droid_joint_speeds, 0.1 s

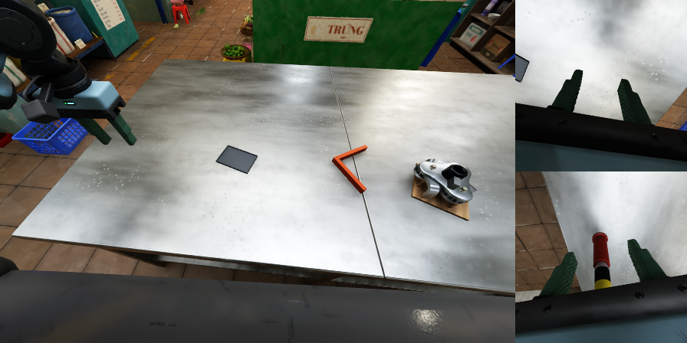R joints 54 113 -32 85 -77 80 -111, 347 -715 192, 2 -16 -99, 100 10 0, 70. L joints 119 61 -72 108 93 -104 47, 489 333 171, 1 0 -100, -1 100 0, 49. Torso joints 328. Base. Camera 211 4 458, 57 3 -82, 5 -100 0

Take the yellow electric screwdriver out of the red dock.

[-0.16, -0.17, 0.16, -0.48, -0.05, 0.07, -0.34, 0.36, 0.00, -0.01, 0.00, -0.01, 0.00, 0.00, -0.01, 0.55, 0.000, 0.000, 0.000, 0.00]
